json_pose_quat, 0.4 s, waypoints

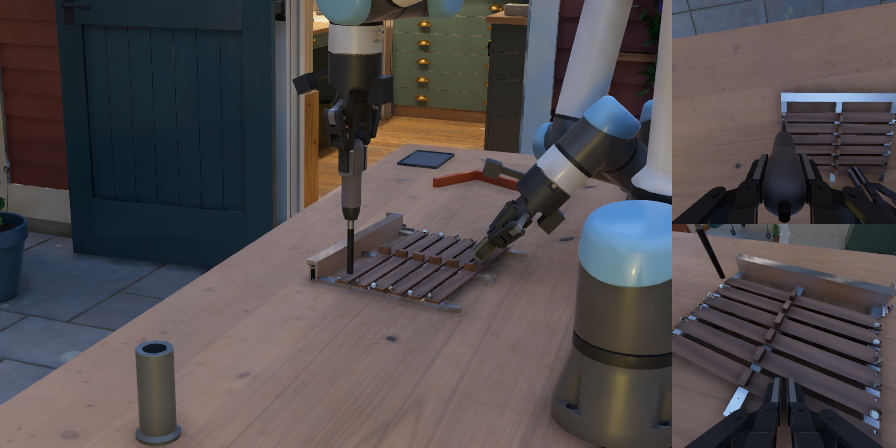R 308 1 38, 62 17 -76, 26 -97 -1, 6. L 475 165 203, 0 1 -100, -14 -99 -1, 34. Camera 13 1418 513, 35 -89 -29, -93 -37 1
{"right": {"position": [0.308, 0.001, 0.038], "rotation": [0.049, -0.931, -0.121, -0.341], "gripper": 0.006}, "left": {"position": [0.475, 0.165, 0.203], "rotation": [0.003, -0.997, 0.072, 0.000], "gripper": 0.034}}

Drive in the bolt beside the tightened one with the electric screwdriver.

{"right": {"position": [0.308, 0.001, 0.032], "rotation": [0.050, -0.932, -0.122, -0.336], "gripper": 0.008}, "left": {"position": [0.474, 0.165, 0.204], "gripper": 0.024}}
